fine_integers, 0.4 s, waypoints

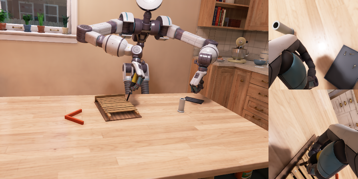R 711 -285 136, 1 -45 -89, 95 28 -13, 19, tips 22 39 153, 33 78 154, 9 80 154. L 748 231 102, -10 49 -86, -24 83 50, 0, tips 24 -49 133, 28 -65 135, 9 -56 78. Base. Camera 2050 -702 539, -91 30 -29, 29 96 8
71096,-28465,13630,16511,22719,-5268,1928,2198,3919,15258,3323,7765,15442,866,8010,15361,74782,23101,10159,4074,-29726,-8091,0,2441,-4907,13259,2770,-6549,13543,877,-5575,7850,0,0,0

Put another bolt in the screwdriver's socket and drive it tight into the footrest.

71212,-27882,15801,16557,22827,-5194,422,2344,6201,14462,3150,6837,15144,859,6586,14681,75426,21620,11548,5467,-30296,-12018,0,2522,-5233,13108,2891,-6165,13316,878,-5585,7913,-2,5,0
